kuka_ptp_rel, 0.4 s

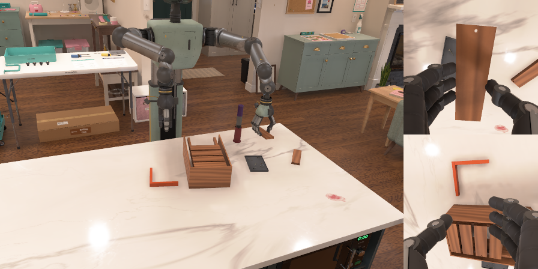R joints 107 28 -115 70 -72 10 -34, 699 -254 1015, 21 -4 -98, -95 24 -21, 52, tips 0 -36 145, 23 33 146, 0 34 147, -23 33 147. L joints 95 21 -114 48 -69 16 26, 719 268 924, 11 -2 -99, 7 100 -1, 39, tips 0 29 144, 23 -27 146, 0 -27 146, -23 -27 146. Torso joints 756. Base. Camera 2082 -688 1729, -81 36 -46, 38 92 5

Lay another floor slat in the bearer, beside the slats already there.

R: GRIP(52.2)
L: PTP_REL {A1 2.58, A2 -7.34, A3 -2.52, A4 3.28, A5 2.59, A6 0.90, A7 -15.81}
L: GRIP(24.2)
